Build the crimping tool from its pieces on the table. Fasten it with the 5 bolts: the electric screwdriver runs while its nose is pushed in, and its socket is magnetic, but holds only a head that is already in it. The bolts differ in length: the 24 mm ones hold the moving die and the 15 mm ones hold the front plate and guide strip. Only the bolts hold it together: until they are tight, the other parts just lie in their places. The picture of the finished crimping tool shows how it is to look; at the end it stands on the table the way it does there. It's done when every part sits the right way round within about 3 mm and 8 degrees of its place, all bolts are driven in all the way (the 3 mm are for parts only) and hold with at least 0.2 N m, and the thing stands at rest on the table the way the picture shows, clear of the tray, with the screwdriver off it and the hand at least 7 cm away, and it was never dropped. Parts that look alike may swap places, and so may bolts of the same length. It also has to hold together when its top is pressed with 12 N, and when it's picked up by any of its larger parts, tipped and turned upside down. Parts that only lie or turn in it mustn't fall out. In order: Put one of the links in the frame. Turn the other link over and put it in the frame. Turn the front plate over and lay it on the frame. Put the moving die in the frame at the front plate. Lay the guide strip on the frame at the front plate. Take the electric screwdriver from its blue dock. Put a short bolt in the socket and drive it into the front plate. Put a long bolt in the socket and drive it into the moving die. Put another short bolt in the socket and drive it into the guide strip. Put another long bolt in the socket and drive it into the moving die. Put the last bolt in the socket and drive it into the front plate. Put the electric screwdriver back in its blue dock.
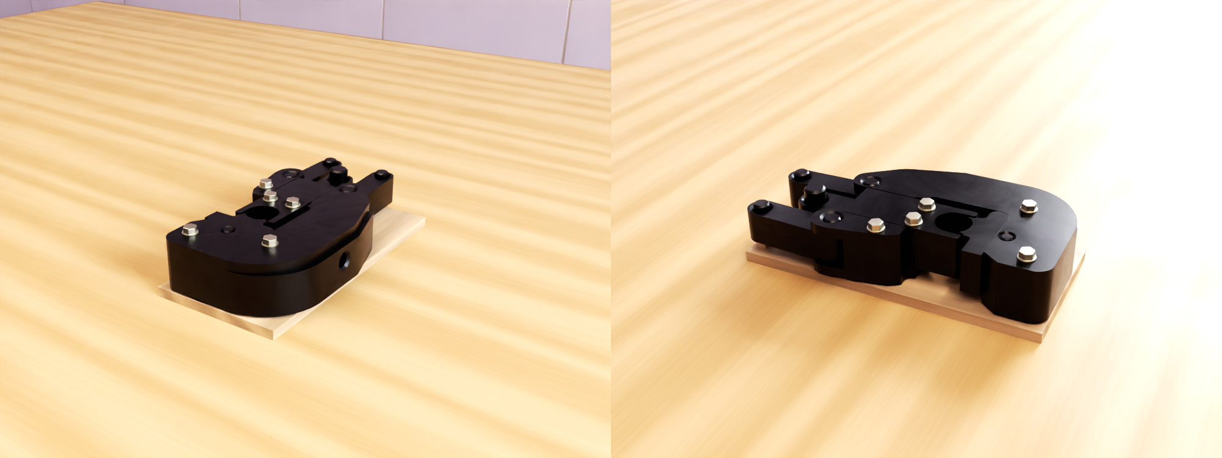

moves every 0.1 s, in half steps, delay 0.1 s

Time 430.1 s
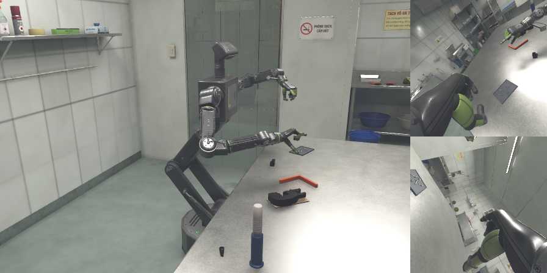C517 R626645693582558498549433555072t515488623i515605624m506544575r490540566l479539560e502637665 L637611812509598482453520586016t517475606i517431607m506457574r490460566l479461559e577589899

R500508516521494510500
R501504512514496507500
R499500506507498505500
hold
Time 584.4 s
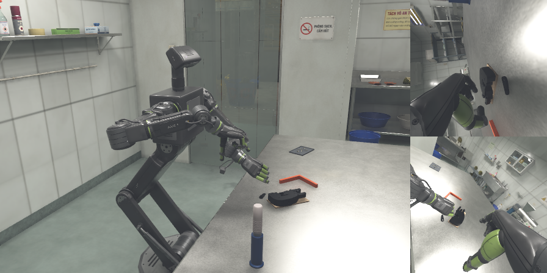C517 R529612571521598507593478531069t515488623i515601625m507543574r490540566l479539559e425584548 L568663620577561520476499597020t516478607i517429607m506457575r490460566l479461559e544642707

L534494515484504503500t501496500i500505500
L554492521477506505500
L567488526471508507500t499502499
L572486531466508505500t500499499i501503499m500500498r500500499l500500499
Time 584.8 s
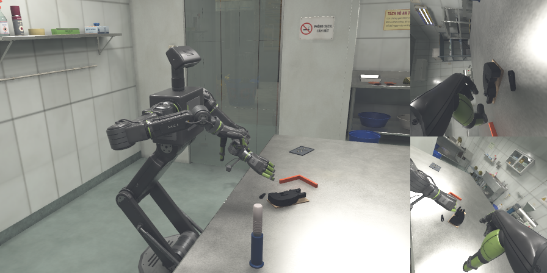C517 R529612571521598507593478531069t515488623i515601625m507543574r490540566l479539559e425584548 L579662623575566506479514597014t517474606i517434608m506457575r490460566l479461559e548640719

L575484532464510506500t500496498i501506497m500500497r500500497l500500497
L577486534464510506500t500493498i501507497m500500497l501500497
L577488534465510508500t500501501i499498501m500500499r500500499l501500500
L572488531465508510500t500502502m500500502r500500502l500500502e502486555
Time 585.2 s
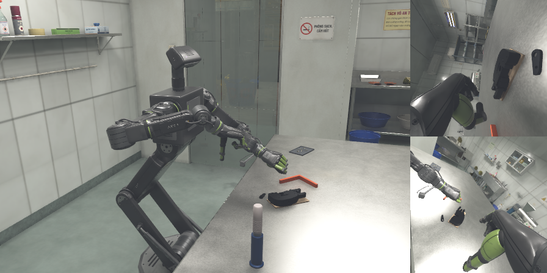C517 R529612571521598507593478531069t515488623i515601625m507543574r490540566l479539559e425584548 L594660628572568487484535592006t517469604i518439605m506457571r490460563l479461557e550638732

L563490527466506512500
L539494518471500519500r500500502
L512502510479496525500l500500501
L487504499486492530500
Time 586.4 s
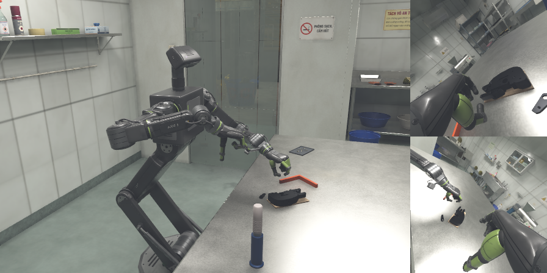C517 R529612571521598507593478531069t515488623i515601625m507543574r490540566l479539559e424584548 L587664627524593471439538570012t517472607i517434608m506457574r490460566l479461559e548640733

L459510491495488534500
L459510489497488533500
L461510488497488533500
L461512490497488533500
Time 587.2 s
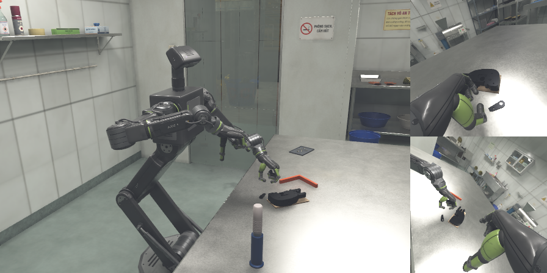C517 R529612571521598507593478531069t515488623i515601625m507543574r490540566l479539559e424584548 L569670622483593467417505556012t517472607i517434608m506457574r490460566l479461559e542646725

L483502498499494515500
hold
L496498501
L498498502
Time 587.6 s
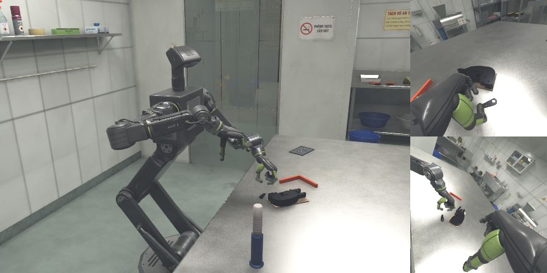C517 R529612571521598507593478531069t515488623i515601625m507543574r490540566l479539559e425584548 L566670621477591466416499554012t517472607i517434608m506457574r490460566l479461559e541647724

L498498502498500500500
hold
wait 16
L498502500
L497514495
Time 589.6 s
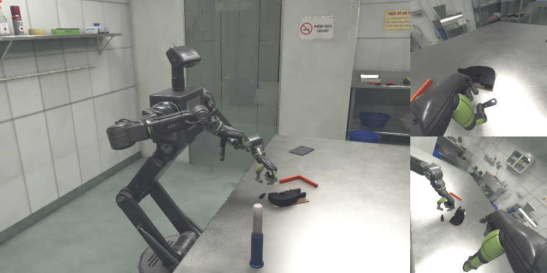C517 R529612571521598507593478531069t515488623i515601625m507543574r490540566l479539559e425584548 L566670621477591465416499554012t517472607i517434608m506457574r490460566l479461559e541647724

L493526489500502500500
L489536486
L487540487
L489534488
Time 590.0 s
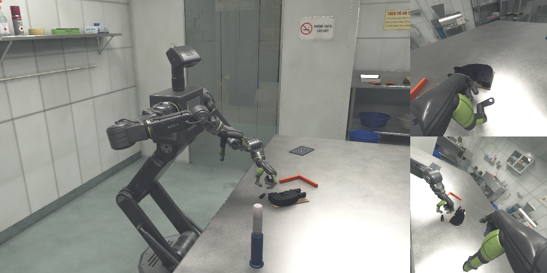C517 R529612571521598507593478531069t515488623i515601625m507543574r490540566l479539559e425584548 L565677618477591466416499555012t517472607i517434608m506457574r490460566l479461559e538649722

L494526491e494502493
L494520493
L495512495
L496506499
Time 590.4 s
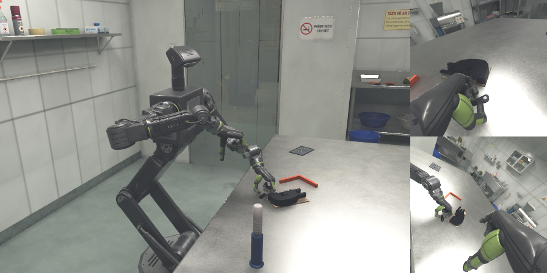C517 R529612571521598507593478531069t515488623i515601625m507543574r490540566l479539559e425584548 L564683616477591466416499554012t517472607i517434608m506457574r490460566l479461559e537650721

hold
L498498502
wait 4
L500500502
L500502502
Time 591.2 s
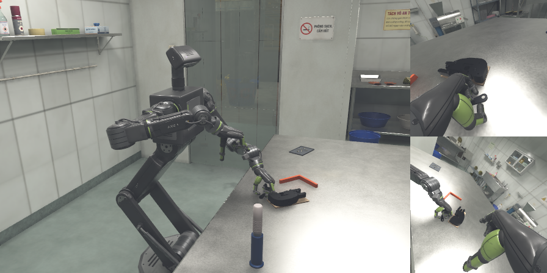C517 R529612571521598507593478531069t515488623i515601625m507543574r490540566l479539559e424584548 L563683616477591465416499554012t517472607i517434608m506457574r490460566l479461559e537650721

L498502502
L498504502
Lt500496500i500503500
Lt500498499i500502499
Lt501495498i501505498m500500498r500500498l500499498
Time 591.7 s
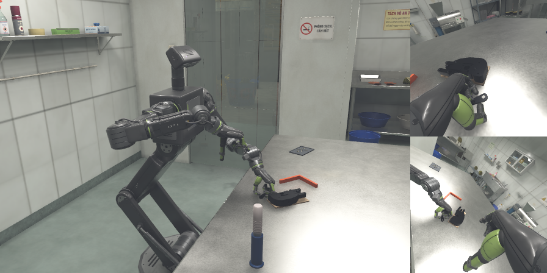C517 R529612571521598507593478531069t515488623i515601625m507543574r490540566l479539559e424584548 L563684616477591465416499554011t517471606i517435608m506457574r490460566l479461559e537650721

Lt500492497i501507497m500500497r500500497l501500497
Lm500500497l501500497
Lm500500497r500500497l501500497
L498502502t500495499i500504499m500500497r500500497
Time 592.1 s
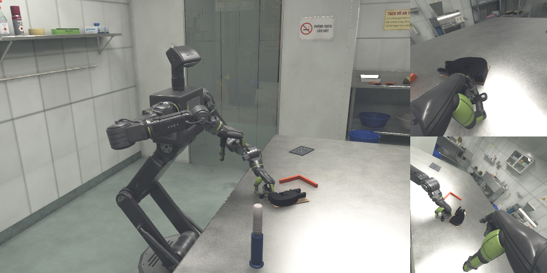C517 R529612571521598507593478531069t515488623i515601625m507543574r490540566l479539559e424584548 L563684616477591465416499554004t518467604i518439606m506457571r490460563l479461557e537650721

Li501505499m500500497l500500498
Lt501494499i501506499m500500497r500500497l500500498
Li501506498m500500497l500500498
Lt500494498i501506498m500500497r500499497l500499498
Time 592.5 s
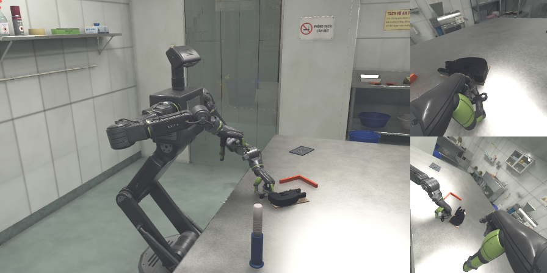C517 R529612571521598507593478531069t515488623i515601625m507543574r490540566l479539559e425584548 L563684616477591465416500554003t518466605i518440607m506457567r490460560l479461554e537650721

Ll500499498
Lm500499498
L498502500r499499498l500499499
hold
Lm500499499r499499499
Lr500498499l500499500
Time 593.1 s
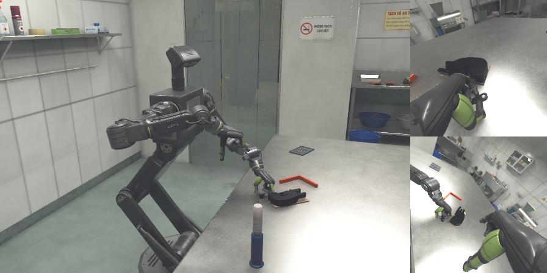C517 R529612571521598507593478531069t515488623i515601625m507543574r490540566l479539559e424584548 L563684616477591465416500554004t518466605i518440607m506455563r490457556l478458551e537650721

hold
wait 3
Le428542469
hold
Lt501493497i501507497
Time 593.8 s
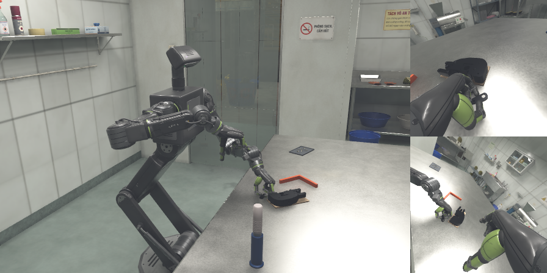C517 R529612571521598507593478531069t515488623i515601625m507543574r490540566l479539559e424584548 L563684616477591465416499554004t518466605i518439607m506455563r490457556l478458551e528655717

L499502504
L499494504
L499482506
L500478510500492498500
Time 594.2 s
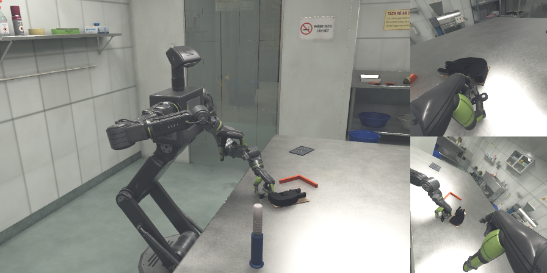C517 R529612571521598507593478531069t515488623i515601625m507543574r490540566l479539559e425584548 L563683616477591466416499554003t518466606i518440607m506455563r490457556l478458551e528655717

L501482514500484498500e495504505
L502490518500480500500e502500510
L504494520500478500500
L504498520500476500500
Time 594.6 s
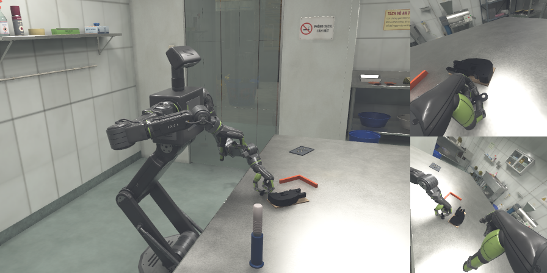C517 R529612571521598507593478531069t515488623i515601625m507543574r490540566l479539559e425584548 L564681619482591463409500542003t518466606i518440607m506455563r490457556l478458551e527656719

L502498520500476500500e482508502
L502498520500476500500
L502498520500478500500
L500500520500478500500e488506503
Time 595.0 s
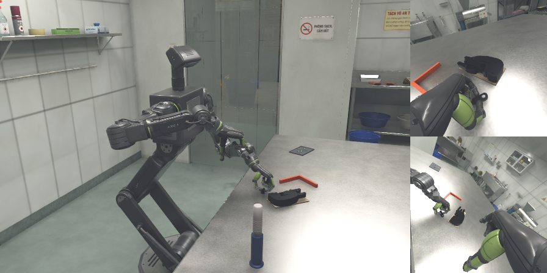C517 R529612571521598507593478531069t515488623i515601625m507543574r490540566l479539559e425584548 L565681623489591460403499525003t518466606i518440607m506455563r490457556l478458551e523658720

L500498520500476500500e501500506
L502498520500476500500
L502498520500478500500
L500498520502478500500
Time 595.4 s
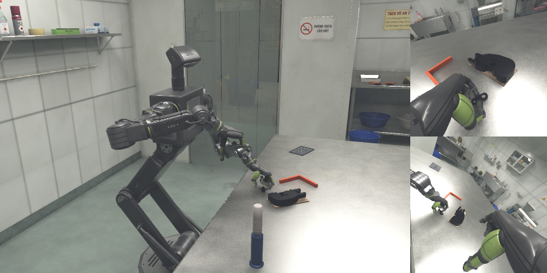C517 R529612571521598507593478531069t515488623i515601625m507543574r490540566l479539559e425584548 L566681627496591459400499508003t518466606i518440607m506455563r490457556l478458551e521658720

L502498520502476500500
L504498518500476500500e488504492
L504500520500478500500
L504498520500480500500
